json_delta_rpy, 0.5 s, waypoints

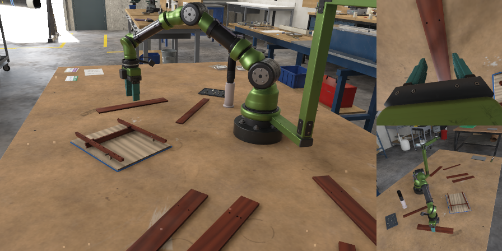R 404 -370 46, -1 0 -100, -31 95 0, 64. Camera 472 911 459, -22 -89 -40, -97 23 2

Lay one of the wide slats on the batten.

{"arm": {"position": {"x": -1.5, "y": 3.2, "z": -34.6}, "grip": 0.60}}
